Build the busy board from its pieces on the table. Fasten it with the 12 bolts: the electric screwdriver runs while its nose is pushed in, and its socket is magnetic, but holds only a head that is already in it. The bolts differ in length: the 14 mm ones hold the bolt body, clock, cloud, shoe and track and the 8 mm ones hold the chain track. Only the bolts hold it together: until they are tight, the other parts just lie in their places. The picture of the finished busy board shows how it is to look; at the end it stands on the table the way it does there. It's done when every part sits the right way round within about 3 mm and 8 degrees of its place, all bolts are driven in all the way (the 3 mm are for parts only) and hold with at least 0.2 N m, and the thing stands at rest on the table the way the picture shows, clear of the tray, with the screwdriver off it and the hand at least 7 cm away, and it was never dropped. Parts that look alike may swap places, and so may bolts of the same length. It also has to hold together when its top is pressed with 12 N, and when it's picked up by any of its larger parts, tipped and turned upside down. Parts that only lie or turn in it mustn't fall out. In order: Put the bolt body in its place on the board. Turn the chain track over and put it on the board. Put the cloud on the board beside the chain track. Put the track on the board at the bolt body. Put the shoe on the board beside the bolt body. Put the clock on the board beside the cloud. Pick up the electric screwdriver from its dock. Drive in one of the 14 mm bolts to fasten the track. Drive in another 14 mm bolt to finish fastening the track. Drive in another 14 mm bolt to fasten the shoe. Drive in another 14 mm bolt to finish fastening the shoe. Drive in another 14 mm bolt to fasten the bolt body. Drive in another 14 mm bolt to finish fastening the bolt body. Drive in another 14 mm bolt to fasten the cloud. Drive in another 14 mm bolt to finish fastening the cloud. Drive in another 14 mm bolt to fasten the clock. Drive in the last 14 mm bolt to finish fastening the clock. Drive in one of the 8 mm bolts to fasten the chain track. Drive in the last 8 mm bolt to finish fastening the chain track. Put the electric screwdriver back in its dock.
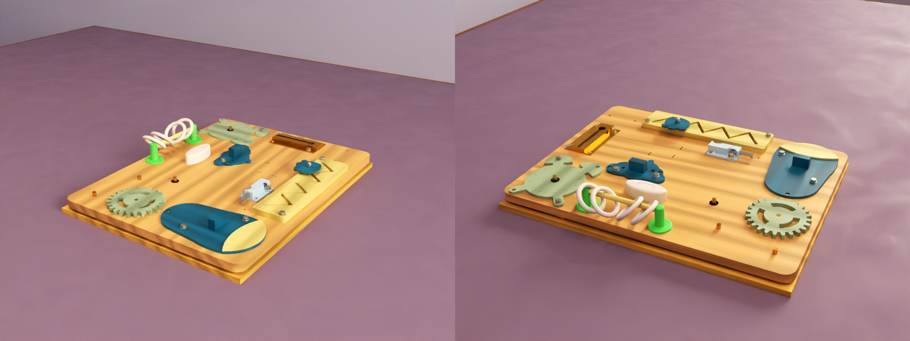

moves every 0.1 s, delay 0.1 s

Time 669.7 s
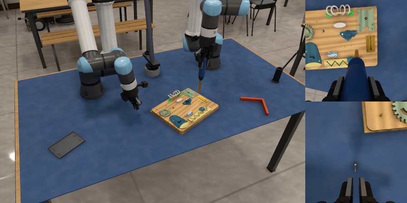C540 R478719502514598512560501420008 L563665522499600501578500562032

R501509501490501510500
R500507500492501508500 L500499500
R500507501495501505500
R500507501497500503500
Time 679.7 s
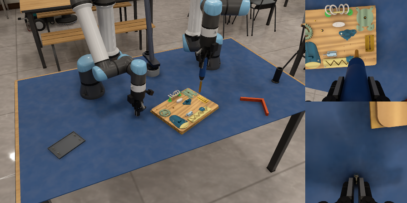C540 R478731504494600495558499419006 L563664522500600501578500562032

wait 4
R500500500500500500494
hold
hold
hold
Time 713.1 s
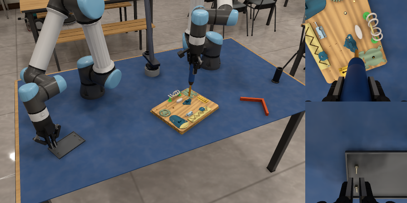C540 R385725441514598487565501576008 L552679532499600500464499593032

hold
hold
hold
hold
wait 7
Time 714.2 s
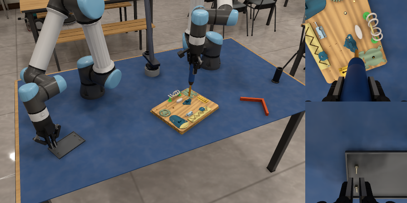C540 R385725441514598487565501576008 L552679532499600500464499593032

hold
hold
hold
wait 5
L500500499
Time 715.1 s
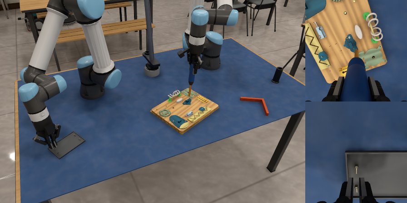C540 R385725441514598487565501576008 L552679532499600500464499593032

L500502498
L500503499
L500503500
L500502500
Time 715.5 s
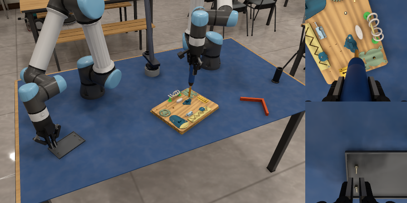C540 R385725441514598487565501576008 L552680532499600500464499593032

L500503500
L500503500
L500503500
L500502500
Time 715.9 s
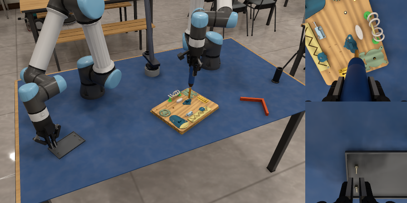C540 R385725441514598487565501576008 L552682532500600500464499593032

L500502500
L500503500
L500503500
L500503500
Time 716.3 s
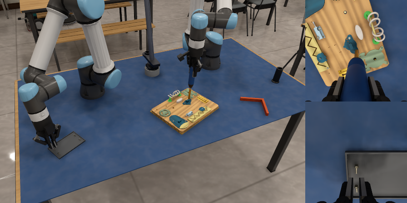C540 R385725441514598487565501576008 L552684532500600501464499593032

L500503500
L500505500
L500505500
hold
